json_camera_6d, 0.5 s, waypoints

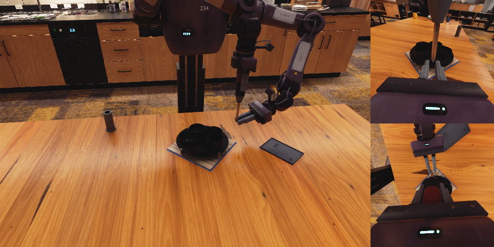R 215 -147 932, 1 83 56, 20 54 -82, 37. L 229 -13 1025, -92 38 -7, -27 -53 80, 15. Base. Camera 1420, -1 -83 -55
{"right": {"position": [0.215, -0.147, 0.932], "rotation": [0.980, -0.120, 0.159, 0.199, 0.543, -0.816], "gripper": 0.037}, "left": {"position": [0.229, -0.013, 1.025], "rotation": [-0.270, -0.761, -0.590, -0.274, -0.527, 0.805], "gripper": 0.015}, "base": [0.000, 0.000, 0.000]}

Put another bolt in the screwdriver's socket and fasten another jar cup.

{"right": {"position": [0.159, -0.130, 0.903], "rotation": [0.980, -0.120, 0.159, 0.199, 0.543, -0.816], "gripper": 0.027}, "left": {"position": [0.272, -0.019, 1.021], "rotation": [-0.257, -0.580, -0.773, -0.344, -0.693, 0.634], "gripper": 0.015}, "base": [0.000, 0.000, 0.000]}
